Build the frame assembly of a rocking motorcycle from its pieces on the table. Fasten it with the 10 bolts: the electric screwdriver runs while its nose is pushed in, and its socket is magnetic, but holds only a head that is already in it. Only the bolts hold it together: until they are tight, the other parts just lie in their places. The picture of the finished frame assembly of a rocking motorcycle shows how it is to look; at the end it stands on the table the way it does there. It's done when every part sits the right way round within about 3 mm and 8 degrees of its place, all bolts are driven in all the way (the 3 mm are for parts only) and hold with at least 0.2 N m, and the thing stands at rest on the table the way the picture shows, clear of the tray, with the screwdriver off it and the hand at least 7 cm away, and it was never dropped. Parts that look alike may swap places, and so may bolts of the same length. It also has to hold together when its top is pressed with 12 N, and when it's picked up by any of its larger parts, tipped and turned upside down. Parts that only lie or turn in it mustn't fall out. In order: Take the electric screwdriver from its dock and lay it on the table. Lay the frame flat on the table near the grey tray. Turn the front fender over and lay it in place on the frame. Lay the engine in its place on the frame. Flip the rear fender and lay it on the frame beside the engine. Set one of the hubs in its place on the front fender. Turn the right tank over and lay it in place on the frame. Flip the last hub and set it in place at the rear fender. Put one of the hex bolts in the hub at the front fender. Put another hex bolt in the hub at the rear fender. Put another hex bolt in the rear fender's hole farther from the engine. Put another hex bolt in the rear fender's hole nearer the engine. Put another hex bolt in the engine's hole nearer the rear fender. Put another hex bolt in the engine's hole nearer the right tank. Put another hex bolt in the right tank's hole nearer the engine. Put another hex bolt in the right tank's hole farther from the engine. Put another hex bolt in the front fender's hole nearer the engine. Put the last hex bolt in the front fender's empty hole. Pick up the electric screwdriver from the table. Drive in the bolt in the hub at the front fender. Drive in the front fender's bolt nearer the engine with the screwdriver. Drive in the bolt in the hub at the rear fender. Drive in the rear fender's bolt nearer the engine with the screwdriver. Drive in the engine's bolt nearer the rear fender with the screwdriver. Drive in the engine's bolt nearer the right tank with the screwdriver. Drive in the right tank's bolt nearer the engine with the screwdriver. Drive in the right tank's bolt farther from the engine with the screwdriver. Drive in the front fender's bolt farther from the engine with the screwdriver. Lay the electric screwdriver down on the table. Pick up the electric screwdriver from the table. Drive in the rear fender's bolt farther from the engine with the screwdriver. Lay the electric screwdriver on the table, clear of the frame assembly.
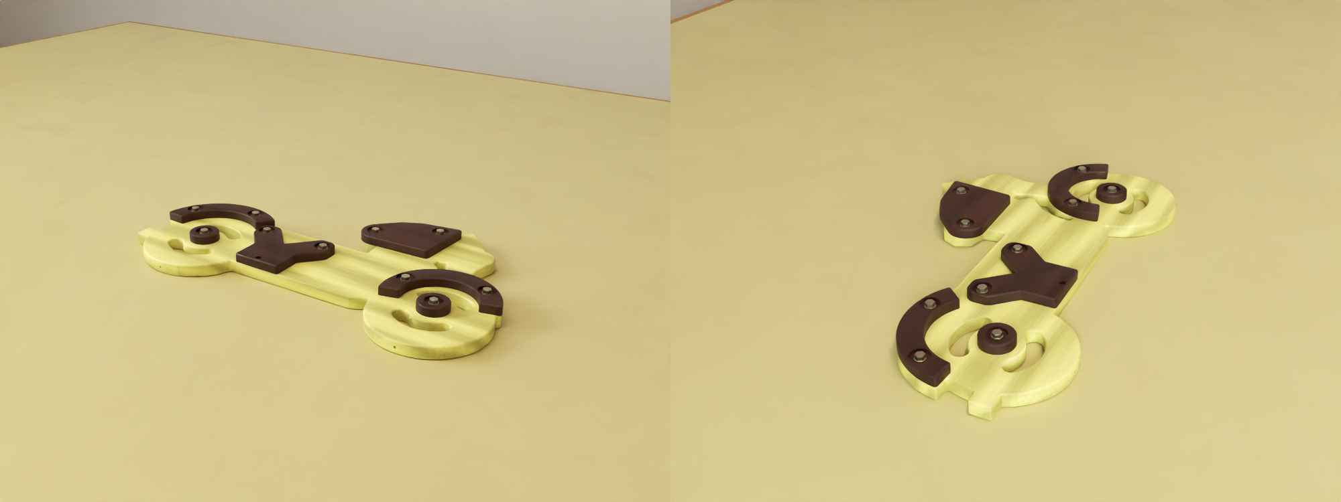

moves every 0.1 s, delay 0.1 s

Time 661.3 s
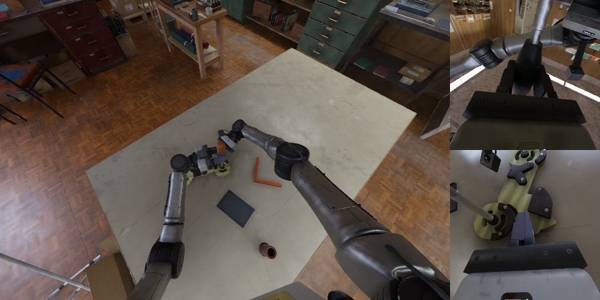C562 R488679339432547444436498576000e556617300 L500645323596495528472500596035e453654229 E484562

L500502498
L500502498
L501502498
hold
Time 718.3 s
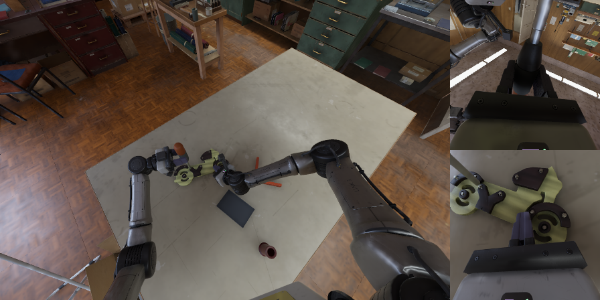C562 R490680320443560556570500571000e587613300 L461644320596495528472499596035e430651227 E484562

hold
hold
hold
hold
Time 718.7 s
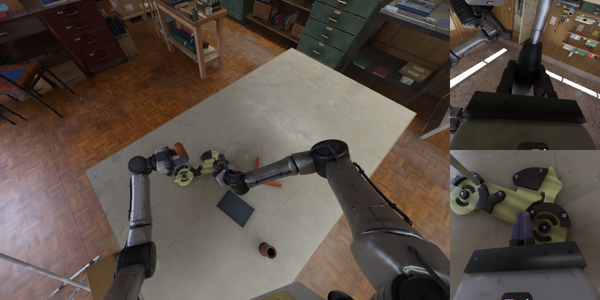C562 R490680320443560556570500571000e587613300 L461644320596495528472499596035e430651227 E484562

hold
hold
hold
L500502499
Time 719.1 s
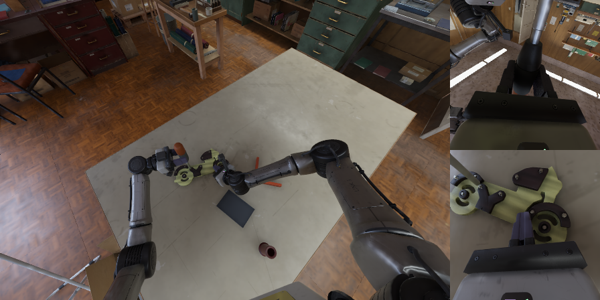C562 R490680320443560556570500571000e587613300 L461644320596495528472499596035e430651227 E484562

L500503499
L500503498
L500503498
L500503498
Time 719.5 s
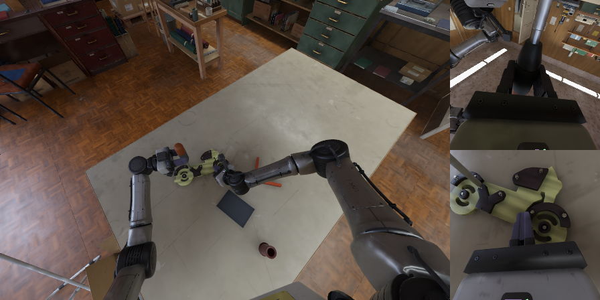C562 R490680320443560556570500571000e587613300 L461645320596495528472499596035e430651227 E484562

L500503498
hold
L501503497
L501504496
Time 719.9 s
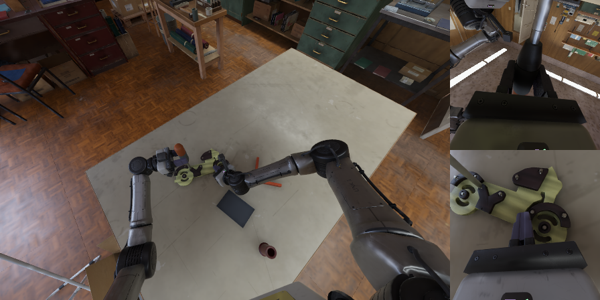C562 R490680320443560556570500571000e587613300 L460645320596495528472500596035e431651227 E484562

L501505496
L501505497
L502504498
L502504498499500501500
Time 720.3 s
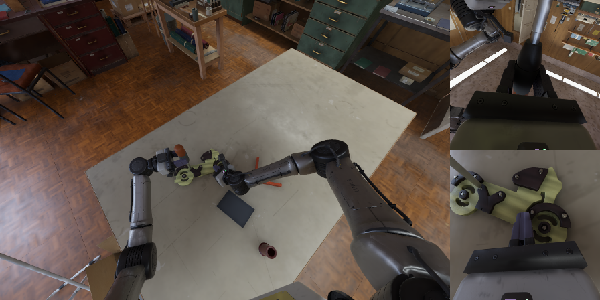C562 R490680320443560556570500571000e587613300 L461646319596494528472499596035e431652227 E484562

L501504498
L499503499
L498503499
L499503498
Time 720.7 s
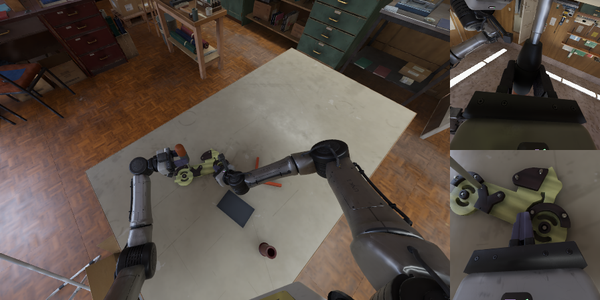C562 R490680320443560556570500571000e587613300 L461646320596495528472500596035e431652227 E484562

hold
L500503497
hold
L501504498
